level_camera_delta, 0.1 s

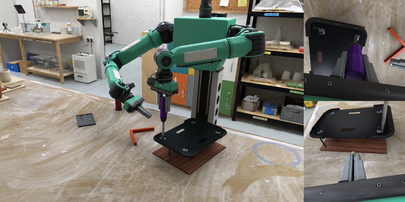R -12 523 1086, 77 45 -45, -51 0 -86, 2. L 55 416 938, 3 100 3, -71 0 71, 29. Base. Camera 650, 0 38 92, 100 -1 0

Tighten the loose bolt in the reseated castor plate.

R500500500500500500502 L501503500500500500471 B500500500
